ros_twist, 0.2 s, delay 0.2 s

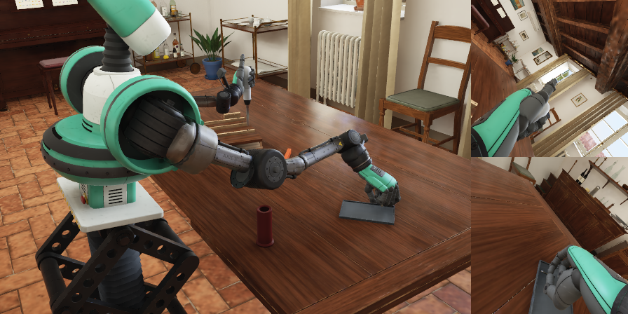R 684 -248 11, 3 -4 -100, 47 -88 5, 0, tips 17 41 106, 19 53 108, 7 45 63, -10 43 56, -22 41 51. L 695 400 287, 96 -18 23, -16 -98 -11, 0, tips 69 -94 79, 21 -34 76, 5 -28 65, -11 -27 61, -26 -30 66. Base. Camera -230 -1033 706, 44 79 -41, 86 -50 -4

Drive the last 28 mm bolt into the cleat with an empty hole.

right_twist: {linear: {x: -0.001, y: 0.003, z: 0.018}, angular: {x: -0.02, y: 0.01, z: 0.02}}
right_gripper: {position: 0.000}
right_thumb: {thumb_x: 0.000, thumb_y: 0.000, thumb_z: 0.000}
right_index: {index_x: 0.000, index_y: 0.000, index_z: 0.000}
right_middle: {middle_x: 0.000, middle_y: 0.000, middle_z: 0.000}
right_ring: {ring_x: 0.000, ring_y: 0.000, ring_z: 0.000}
right_little: {little_x: 0.000, little_y: 0.000, little_z: 0.000}
left_twist: {linear: {x: 0.021, y: -0.021, z: 0.014}, angular: {x: -0.03, y: -0.04, z: -0.07}}
left_gripper: {position: 0.000}
left_thumb: {thumb_x: 0.000, thumb_y: 0.000, thumb_z: 0.000}
left_index: {index_x: 0.000, index_y: 0.000, index_z: 0.000}
left_middle: {middle_x: 0.000, middle_y: 0.000, middle_z: 0.000}
left_ring: {ring_x: 0.000, ring_y: 0.000, ring_z: 0.000}
left_little: {little_x: 0.000, little_y: 0.000, little_z: 0.000}
cmd_vel: {linear: {x: 0.000, y: 0.000}, angular: {z: 0.00}}
